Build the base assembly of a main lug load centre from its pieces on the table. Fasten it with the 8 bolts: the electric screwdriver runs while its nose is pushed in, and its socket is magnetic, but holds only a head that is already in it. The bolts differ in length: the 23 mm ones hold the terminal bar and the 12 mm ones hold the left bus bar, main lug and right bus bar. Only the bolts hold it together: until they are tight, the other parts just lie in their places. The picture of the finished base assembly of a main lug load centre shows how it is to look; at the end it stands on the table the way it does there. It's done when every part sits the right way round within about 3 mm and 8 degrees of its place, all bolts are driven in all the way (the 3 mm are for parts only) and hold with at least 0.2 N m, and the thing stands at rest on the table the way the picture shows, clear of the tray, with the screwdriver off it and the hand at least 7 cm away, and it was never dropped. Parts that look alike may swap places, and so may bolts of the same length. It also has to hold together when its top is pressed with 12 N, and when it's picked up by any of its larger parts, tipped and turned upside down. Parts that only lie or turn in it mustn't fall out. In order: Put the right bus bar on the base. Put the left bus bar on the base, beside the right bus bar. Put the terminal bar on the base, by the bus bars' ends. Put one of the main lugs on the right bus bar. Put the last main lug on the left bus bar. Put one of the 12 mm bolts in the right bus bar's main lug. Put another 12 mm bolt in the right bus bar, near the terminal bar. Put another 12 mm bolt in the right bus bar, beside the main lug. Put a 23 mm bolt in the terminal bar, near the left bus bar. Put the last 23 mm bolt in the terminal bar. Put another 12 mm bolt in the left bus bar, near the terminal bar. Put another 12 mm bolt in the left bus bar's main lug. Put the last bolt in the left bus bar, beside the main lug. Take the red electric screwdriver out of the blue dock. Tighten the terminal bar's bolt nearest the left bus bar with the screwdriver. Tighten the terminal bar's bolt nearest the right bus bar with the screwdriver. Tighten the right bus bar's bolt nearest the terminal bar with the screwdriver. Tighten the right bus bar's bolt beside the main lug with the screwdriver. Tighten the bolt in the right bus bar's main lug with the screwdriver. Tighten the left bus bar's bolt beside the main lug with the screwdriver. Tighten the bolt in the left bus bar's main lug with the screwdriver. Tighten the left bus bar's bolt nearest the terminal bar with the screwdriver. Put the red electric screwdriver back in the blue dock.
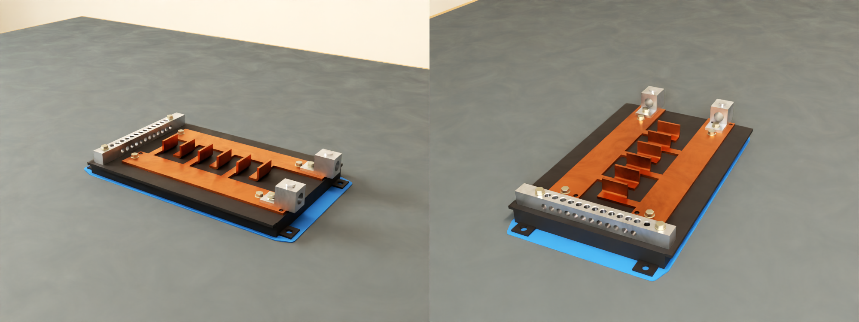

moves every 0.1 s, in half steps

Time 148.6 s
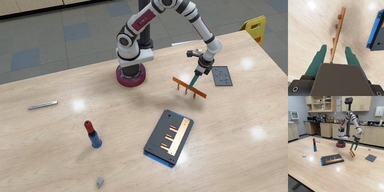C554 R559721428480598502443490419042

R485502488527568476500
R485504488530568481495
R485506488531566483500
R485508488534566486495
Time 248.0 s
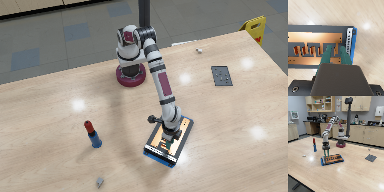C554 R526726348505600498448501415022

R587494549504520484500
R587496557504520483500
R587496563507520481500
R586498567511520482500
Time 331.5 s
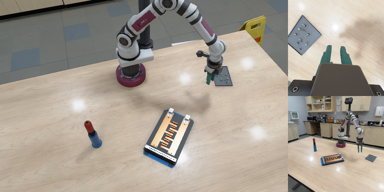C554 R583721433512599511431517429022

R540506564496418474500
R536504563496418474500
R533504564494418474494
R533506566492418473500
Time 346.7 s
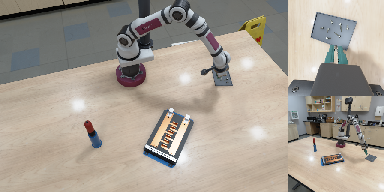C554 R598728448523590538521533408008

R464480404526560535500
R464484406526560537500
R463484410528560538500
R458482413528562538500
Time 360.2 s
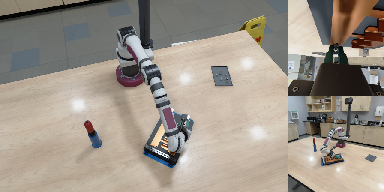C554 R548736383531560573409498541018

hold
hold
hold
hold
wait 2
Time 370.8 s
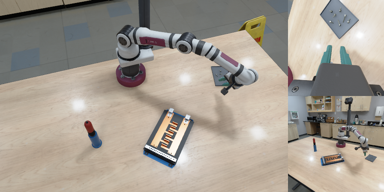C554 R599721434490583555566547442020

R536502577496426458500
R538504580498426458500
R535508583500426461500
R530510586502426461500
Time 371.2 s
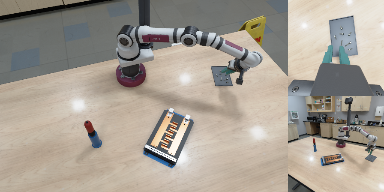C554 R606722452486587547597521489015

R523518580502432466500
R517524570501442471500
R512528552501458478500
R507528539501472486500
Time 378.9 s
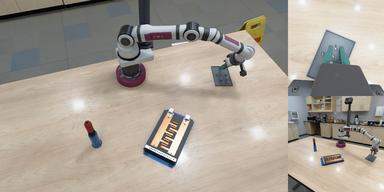C554 R609735470486590542595500531015

R499528504
R499524504
R498518501
R498512500
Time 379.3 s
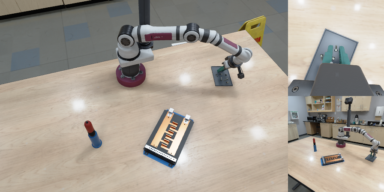C554 R608741470487590542596500530015

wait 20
R500500500
hold
R500500500500500500485
hold
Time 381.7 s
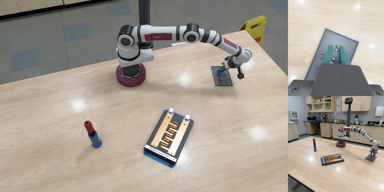C554 R608741470487590542596500529015

hold
hold
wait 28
R500496500
R500490498
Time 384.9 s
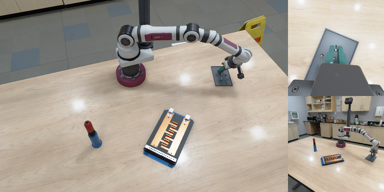C554 R608741470487590542596500529008

R501480488498502500500
R501474473495506497500
R500474452489510495500
R496474433485512494500
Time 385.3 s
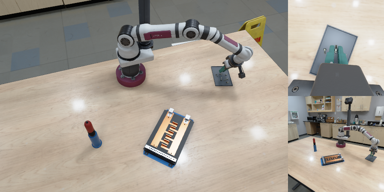C554 R609736464491592539597499525008

R493474414479516495500
R491476397475518494500
R490480394473520493500
R487486398472520495500
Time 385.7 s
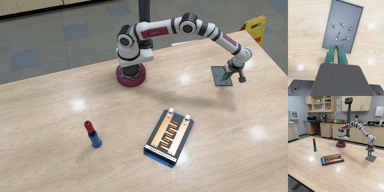C554 R607731447499596527599497514008

R483490397472520497500
R479490394472520497500
R473490394471520499500
R464488396471520501500
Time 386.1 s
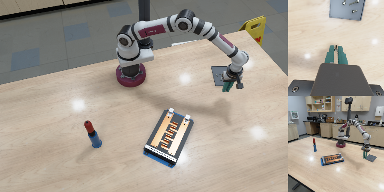C554 R602729421505600505600495498008

R459490399471520501500
R457494400470520503500
R453496408472520505500
R448494413472520505500
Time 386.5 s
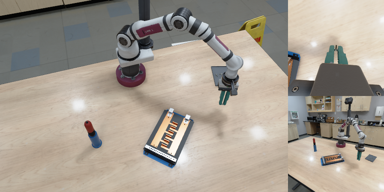C554 R593727400503599484599494485008

R441496415471520507500
R437498416471522509500
R430498416472522512500
R425498419472522512500
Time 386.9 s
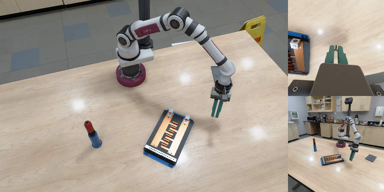C554 R580726382494594466595495471008

R425498419474522514500
R425498419474520514500
R423502423473520516500
R418506426475522516500
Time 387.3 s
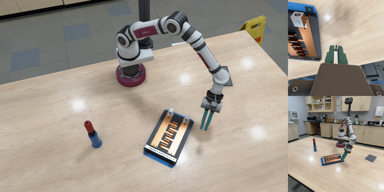C554 R564726365480585451590497457008

R412506430477522517500
R411508436477522519500
R411510443477522519500
R412512447479520519500
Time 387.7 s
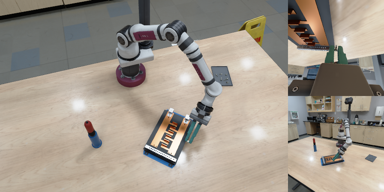C554 R547728353464575444584499445008

R420516457483518518500
R436520469485516517500
R453522480489512512500
R468520488492506506500
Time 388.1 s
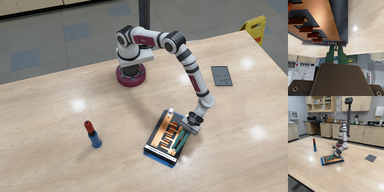C554 R531732344448562442575502434008

R485516494497502503500
R496514499
R500508500
hold
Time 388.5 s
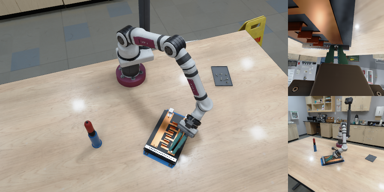C554 R529735343446561442575502433008

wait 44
R500502500
R500504500
R500504500
R500504500
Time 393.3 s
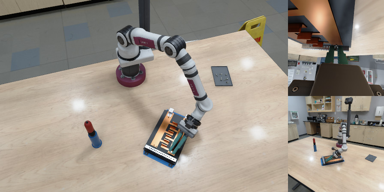C554 R529736343446561442575502433008

R502504500
R502502499
hold
R500500500
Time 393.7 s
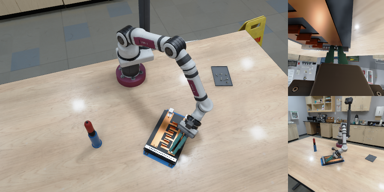C554 R529736343446561442575502433008

R501500502
R501502504
R500502502
R498502501
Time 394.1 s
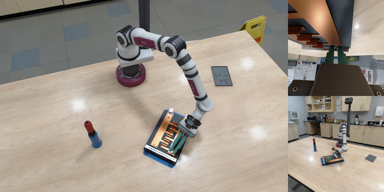C554 R529736343446560441575502434008

hold
hold
R498502500
hold
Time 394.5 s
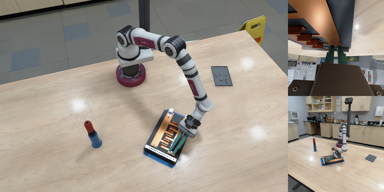C554 R529737343446561442575502434008

hold
R500500498
R502502499
R501502502
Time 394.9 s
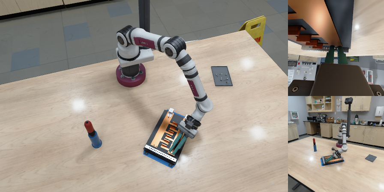C554 R529737343446561442574502433008

hold
R500504502
hold
hold
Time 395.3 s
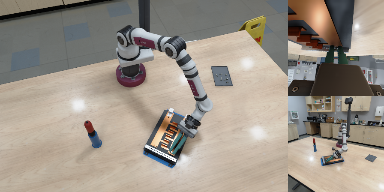C554 R529737343446560441575502434008

hold
hold
hold
hold
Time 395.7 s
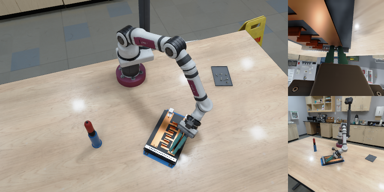C554 R529737343446560441575502434008

hold
hold
hold
hold
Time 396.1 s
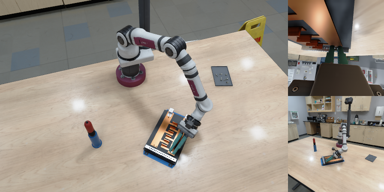C554 R529737343446560441575502434008

hold
hold
hold
hold
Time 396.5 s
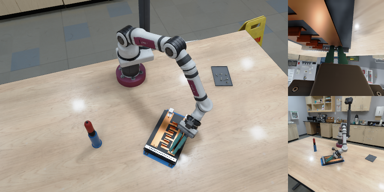C554 R529737343446560441575502434008

hold
hold
hold
hold
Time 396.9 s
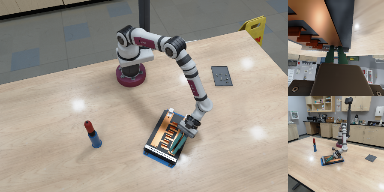C554 R529737343446560441575502434008

hold
hold
hold
hold
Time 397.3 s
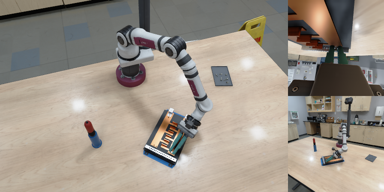C554 R529737343446560441575502434008

hold
hold
hold
hold
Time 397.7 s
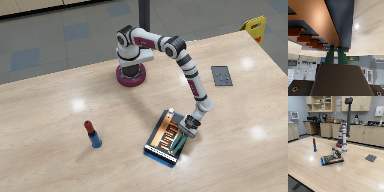C554 R529737343446560441575502434008

hold
hold
hold
hold
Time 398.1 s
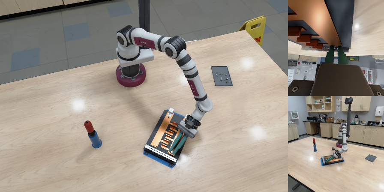C554 R529737343446560441575502434008

hold
hold
hold
hold
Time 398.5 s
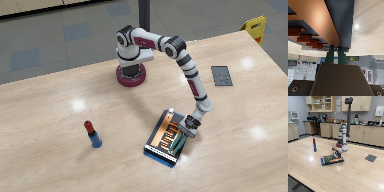C554 R529737343446560441575502434008

hold
hold
hold
hold
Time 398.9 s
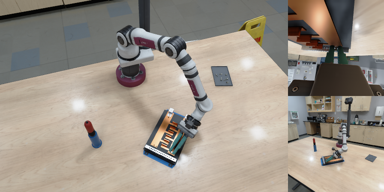C554 R529737343446560441575502434008

hold
hold
hold
hold
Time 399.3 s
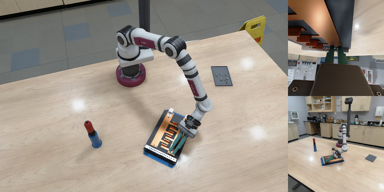C554 R529737343446560441575502434008

R500504502502500500514
R500504502502500500507
hold
hold
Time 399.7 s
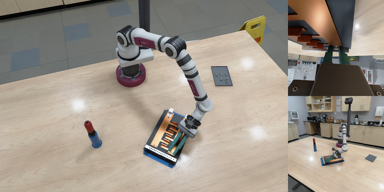C554 R529737344446560441575503434015

R500504500
hold
hold
hold
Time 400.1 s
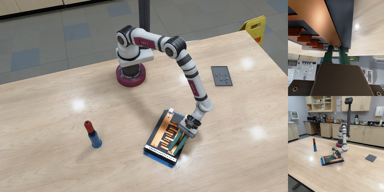C554 R529737344446560441575502434015

hold
hold
hold
hold
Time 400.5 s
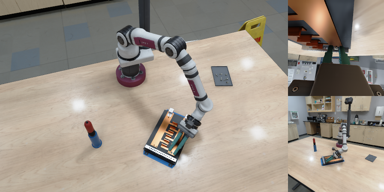C554 R529737344446560441575502434015

hold
hold
hold
hold
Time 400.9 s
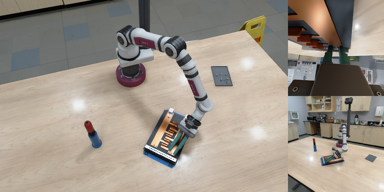C554 R529737344446560441575502434015

hold
hold
hold
hold
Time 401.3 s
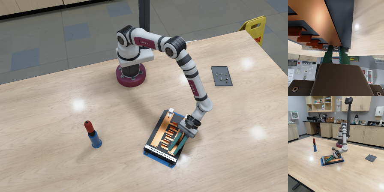C554 R529737344446560441575502434015

hold
hold
hold
hold
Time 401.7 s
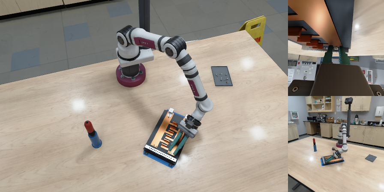C554 R529737344446560441575502434015

hold
hold
hold
hold
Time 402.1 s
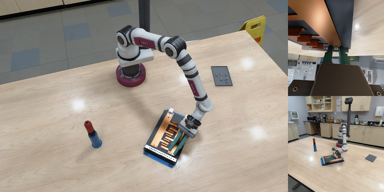C554 R529737344446560441575502434015

hold
hold
hold
hold
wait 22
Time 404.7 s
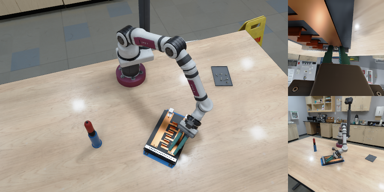C554 R529737344446560441575502434015

hold
hold
hold
hold
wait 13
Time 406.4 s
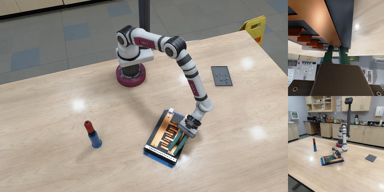C554 R529737344446560441575502434015

hold
hold
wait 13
R501502502
R504498507
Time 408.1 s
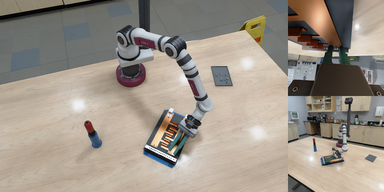C554 R529737344446560442575503433015

R512490517505500495500
R524480529508502492500
R534474546514504487500
R545472561521506481500
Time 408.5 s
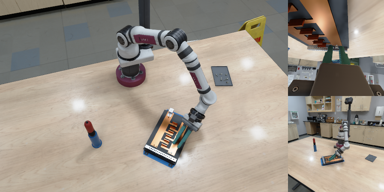C554 R535732352450569447574502433015

R554474573527506476500
R558476581530504472500
R563478584530502470500
R566482583530502470500
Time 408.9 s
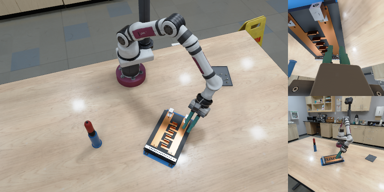C554 R546728367463584462573501431015

R568486583530502470500
R568488583530500470500
R566488583528498470500
R564488582528498470500
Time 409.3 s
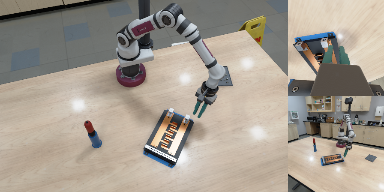C554 R560725384482596480573499432015

R566488583528498470500
R565488585528500470500
R562490588530500472500
R562490590530500472500
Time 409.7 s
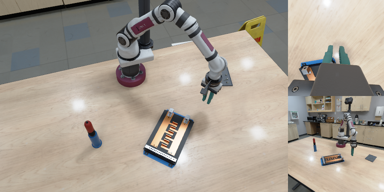C554 R574722403502600499573498432015

R564492590530502472500
R564496590530502472500
R562502588528506472500
R563504586528508470500
